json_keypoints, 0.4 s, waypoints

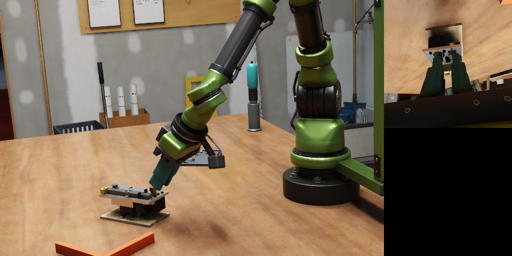R 371 42 95, 38 -44 -81, 72 70 -5, 16. Camera 561 1185 455, -22 -95 -22, -97 24 -7
{"arm": {"points": [325.6, 95.3, 192.6, 357.9, 29.4, 96.0, 383.8, 54.6, 94.2]}}

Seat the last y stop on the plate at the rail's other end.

{"arm": {"points": [326.5, 95.8, 164.6, 368.4, 37.4, 68.0, 382.9, 51.4, 68.0]}}
